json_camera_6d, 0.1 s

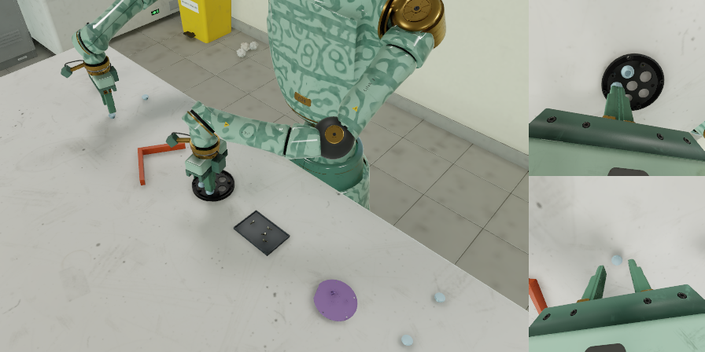R -468 -215 1375, 0 71 71, -53 -60 60, 40. L -138 25 1161, 0 70 71, 50 -62 61, 0. Camera 1630, 0 -71 -71
{"right": {"position": [-0.468, -0.215, 1.375], "rotation": [-0.847, 0.375, -0.377, -0.532, -0.597, 0.600], "gripper": 0.040}, "left": {"position": [-0.138, 0.025, 1.161], "rotation": [-0.867, -0.358, 0.347, 0.499, -0.616, 0.610], "gripper": 0.000}}

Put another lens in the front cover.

{"right": {"position": [-0.468, -0.215, 1.375], "rotation": [-0.847, 0.376, -0.377, -0.532, -0.597, 0.600], "gripper": 0.040}, "left": {"position": [-0.140, 0.023, 1.165], "rotation": [-0.867, -0.358, 0.347, 0.498, -0.618, 0.609], "gripper": 0.005}}
